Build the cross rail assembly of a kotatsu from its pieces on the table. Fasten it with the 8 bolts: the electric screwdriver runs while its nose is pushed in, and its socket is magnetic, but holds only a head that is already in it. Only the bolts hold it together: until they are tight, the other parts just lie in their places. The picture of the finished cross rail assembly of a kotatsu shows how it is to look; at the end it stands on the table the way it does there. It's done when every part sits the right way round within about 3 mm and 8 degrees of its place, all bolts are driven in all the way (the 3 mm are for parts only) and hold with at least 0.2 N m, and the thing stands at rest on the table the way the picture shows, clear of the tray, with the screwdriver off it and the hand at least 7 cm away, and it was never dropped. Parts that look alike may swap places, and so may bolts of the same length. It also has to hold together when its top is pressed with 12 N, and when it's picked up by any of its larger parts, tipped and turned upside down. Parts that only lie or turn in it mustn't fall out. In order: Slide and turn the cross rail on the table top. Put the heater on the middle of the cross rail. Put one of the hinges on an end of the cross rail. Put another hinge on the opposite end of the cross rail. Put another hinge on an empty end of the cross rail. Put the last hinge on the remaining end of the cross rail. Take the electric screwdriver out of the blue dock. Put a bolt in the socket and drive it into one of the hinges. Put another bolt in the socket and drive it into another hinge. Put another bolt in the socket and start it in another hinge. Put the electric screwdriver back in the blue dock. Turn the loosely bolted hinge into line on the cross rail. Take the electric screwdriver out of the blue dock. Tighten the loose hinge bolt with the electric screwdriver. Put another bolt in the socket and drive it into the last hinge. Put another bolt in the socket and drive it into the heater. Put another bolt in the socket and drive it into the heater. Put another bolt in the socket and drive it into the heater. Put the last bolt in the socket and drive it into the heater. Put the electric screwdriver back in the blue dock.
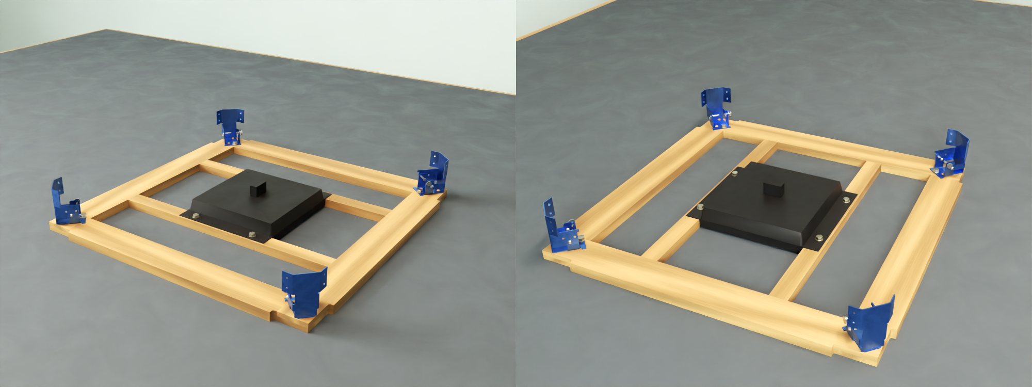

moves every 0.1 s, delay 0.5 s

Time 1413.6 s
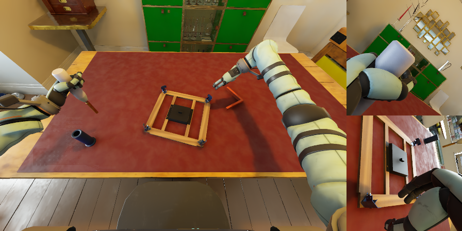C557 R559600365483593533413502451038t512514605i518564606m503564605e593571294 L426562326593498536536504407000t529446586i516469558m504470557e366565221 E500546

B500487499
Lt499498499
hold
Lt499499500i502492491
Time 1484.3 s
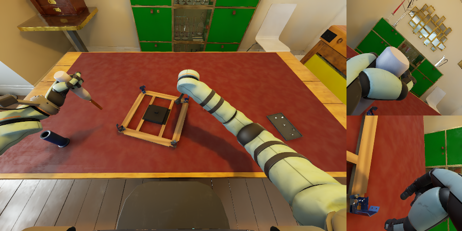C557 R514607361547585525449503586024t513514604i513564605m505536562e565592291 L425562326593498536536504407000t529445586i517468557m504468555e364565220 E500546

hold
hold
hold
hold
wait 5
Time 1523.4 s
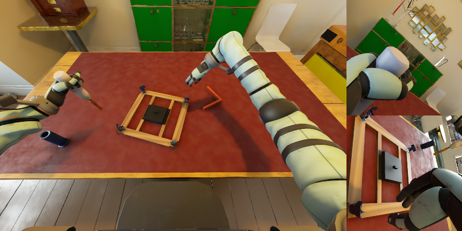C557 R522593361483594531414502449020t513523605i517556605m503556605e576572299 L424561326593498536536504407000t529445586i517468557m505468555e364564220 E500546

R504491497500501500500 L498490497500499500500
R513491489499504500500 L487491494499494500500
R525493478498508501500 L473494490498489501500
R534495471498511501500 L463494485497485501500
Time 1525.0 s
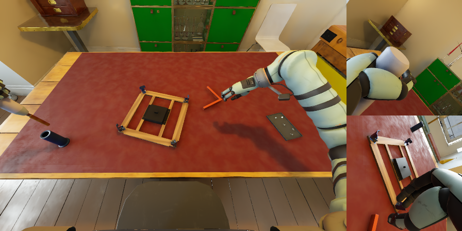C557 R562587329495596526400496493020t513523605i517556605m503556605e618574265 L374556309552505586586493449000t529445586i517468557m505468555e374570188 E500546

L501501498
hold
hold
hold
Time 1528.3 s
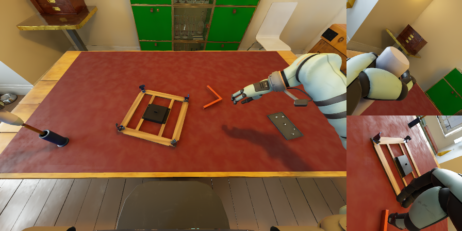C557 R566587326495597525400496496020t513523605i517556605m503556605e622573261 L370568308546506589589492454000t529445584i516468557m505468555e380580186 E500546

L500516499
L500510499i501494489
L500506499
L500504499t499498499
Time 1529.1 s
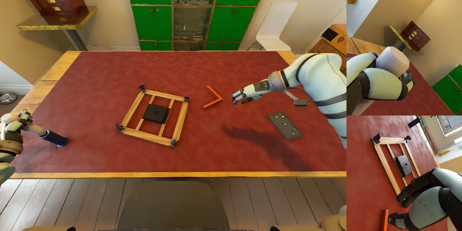C557 R566587326495597525400496496020t513523605i517556605m503556605e622573261 L370587308546506589589492454000t529445585i517468557m505468555e385589186 E500546

hold
Lt499498500
Lm499490495
hold
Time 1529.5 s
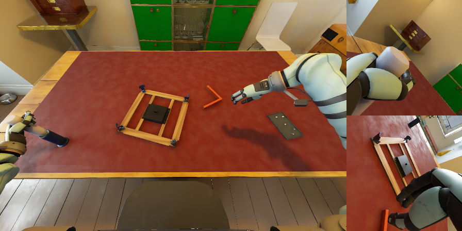C557 R566587326495597525400496496020t513523605i517556605m503556605e622573261 L370588308546506589589492454000t529445585i517468557m505468555e386589186 E500546

hold
Lt500497498i501494489
hold
Lm501490494
Lt499496497
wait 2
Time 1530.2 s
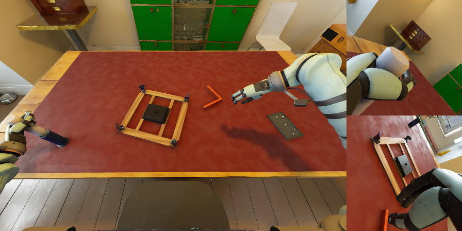C557 R566587326495597525400496496020t513523605i517556605m503556605e622573261 L370588308546506589589492454000t529446586i517468557m504468555e386589186 E500546

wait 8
L500499499500500500500t500501501i500499500m500498499
Lt499508507i500504513m500500503
Lt498526518i501490538m500493528
Lt488550518i502460547m499471544
Lt485554511i502442535m499444543
Li501453513m499448525
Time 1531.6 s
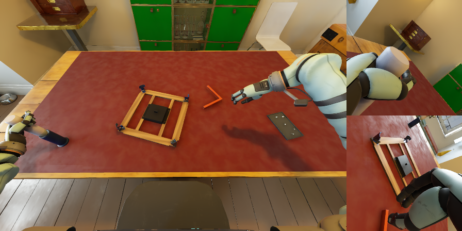C557 R566587326495597525400496496020t513523605i517556605m503556605e622573261 L370588308546506589589492454000t529445586i517468557m505468555e386589186 E500546

Lt491524497i499473498m500471507
Lm500486499
hold
hold
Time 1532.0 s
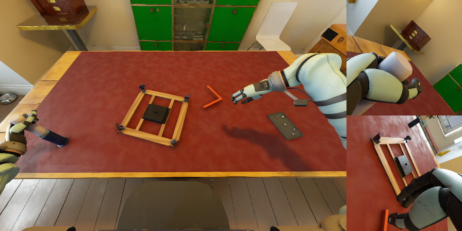C557 R565587326495597525400496496020t513523605i517556605m503556605e622573261 L370588308546506589589492454011t525477605i518451602m504457590e386589186 E500546

L499498496m500497500
L496497491
L493497487
L491497483
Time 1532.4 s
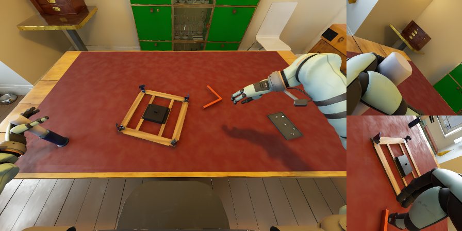C557 R565587327495597525400496496020t513523605i517556605m503556605e622573261 L370588308546506589589492454081t513509604i518412605m503415605e386589186 E500546

L489495478
L486491473
L484487470
L483486468501500500500
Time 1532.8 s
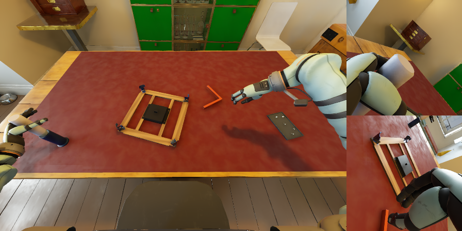C557 R565587326495597525400496496020t513523605i517556605m503556605e622573261 L369588305546506589589491455081t513511603i518411604m503410605e385586183 E500546

L486487473
L491490482
L495494490
hold
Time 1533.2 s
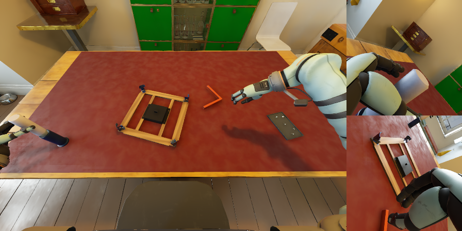C557 R566587327495597525400496496020t513523605i517556605m503556605e622573261 L363586295546507589589491455081t513511603i518411604m503410605e384572174 E500546

hold
L500499499
hold
hold
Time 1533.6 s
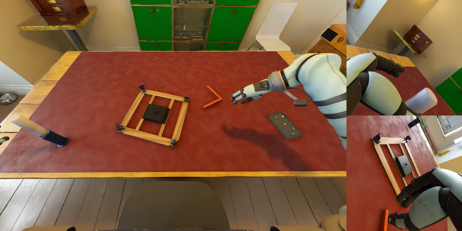C557 R565587327495597525400496496020t513523605i517556605m503556605e622573261 L358581285546506589589492455081t513511603i518411604m503410605e385561169 E500546

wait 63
R501496499
R501492499
R497489501
R491488506499501500500
R483493513499502500500
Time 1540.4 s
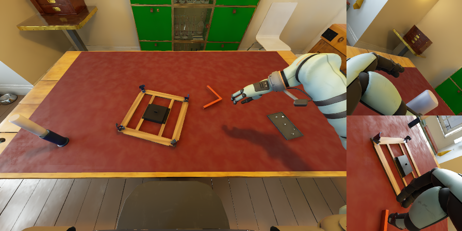C557 R565587327495597525400496496020t513523605i517556605m503556605e622573261 L358581285546506589589492455081t513511603i518411604m503410605e385561169 E500546

R472502521500502500500
R465510525500502500500
R463513525499503500500e469513529
R463513525500503499500
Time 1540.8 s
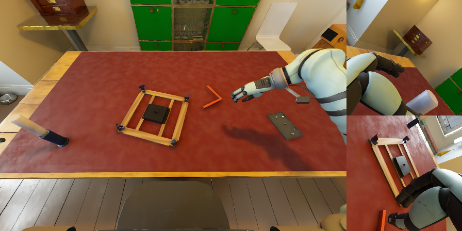C557 R563583329496597524400496498020t513523605i517556605m503556605e621571264 L358581285546506589589492455081t513511603i518411604m503410605e385561169 E500546

R463513525500503499500
R463514526500503500500
R463514526501503500500
R465515524500503500500
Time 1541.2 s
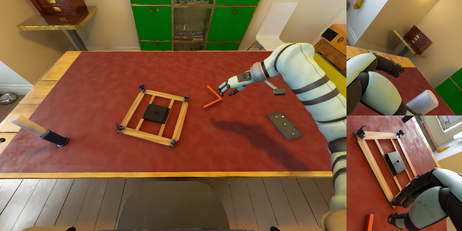C557 R550588339497597522400496501020t513523605i517556605m503556605e611575276 L358582285546506589589492455081t513511603i518411604m503410605e385561169 E500546

R468516522
R475518518501502500500
R483520512
R491522507501501500500
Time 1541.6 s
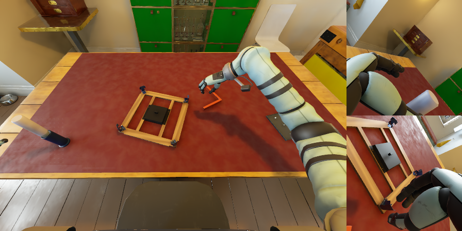C557 R533595351499598521400498505020t513523605i517556605m503556605e596579288 L358583285546506589589492455081t513511603i518411604m503410605e385562170 E500546

R496523504
R499521502
R501517501
R501510500
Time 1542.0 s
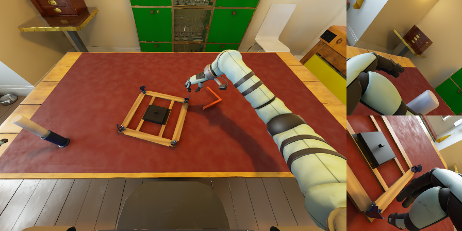C557 R521604359500598520400498507020t513523605i517556605m503556605e583581293 L358583285546506589589492455081t513511603i518411604m503410605e385562169 E500546

hold
hold
hold
R501499499
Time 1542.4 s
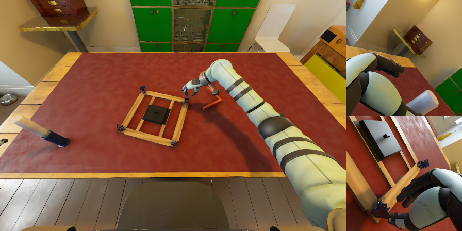C557 R520613360500598520400498508020t513523605i517556605m503556605e580585292 L358582285546506589589492455081t513511603i518411604m503410605e385562169 E500546

hold
hold
hold
hold
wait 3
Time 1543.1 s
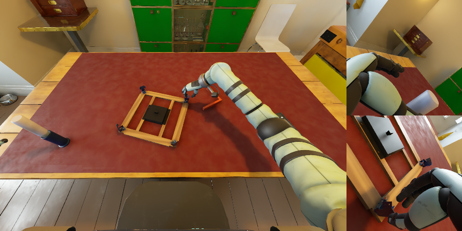C557 R520615360500598521400498508020t513523605i517556605m503556605e580586292 L358583285546506589589492455081t513511603i518411604m503410605e385562169 E500546

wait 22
R501500500
R501503500
R501505501
R501507501
R501507501
R501506501
R501503500
hold
R501499499
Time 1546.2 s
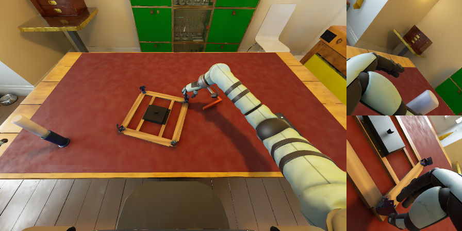C557 R520617361500598521400498508020t513523605i517556605m503556605e579586292 L358583285546506589589492455081t513511603i518411604m503410605e385562169 E500546

hold
hold
Rt500502500m500499500
Rt500506500i500495500m500494500
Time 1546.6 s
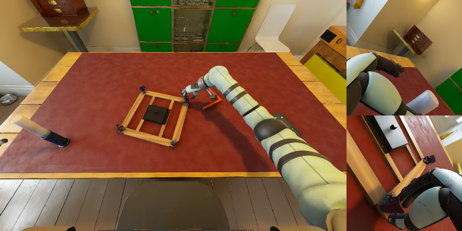C557 R520620362500598521400498508020t513523605i517556605m503556605e578587292 L358583285546506589589492455081t513511603i518411604m503410605e385562169 E500546

hold
Rt500506500i500495500m500494500
Rt500506500i500495500m500494500
Rt500505500i500495500m500494500
Rt500506500i500495500m500494500
Rt500506500i500494500m500495500
Rt500503499i500496500m500499499
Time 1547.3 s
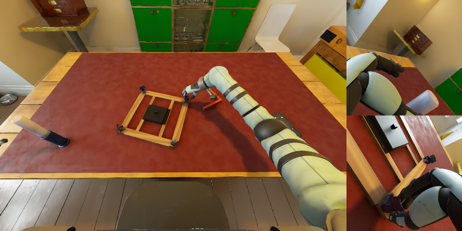C557 R520620362500598521400498508011t513528605i517552605m503551606e578587292 L358583285546506589589492455081t513511603i518411604m503410605e385562169 E500546

Rt501509496i500495497m500497497
Rt502516493i499491495m501494496
Rt502520490i499489494m501492496
Rt502518491
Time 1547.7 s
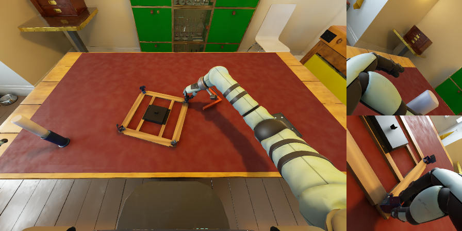C557 R520620362500598521400498508000t513533605i517546606m503545606e578587292 L358583285546506589589492455081t513511603i518411604m503410605e385562169 E500546

Rt502518492
hold
hold
hold
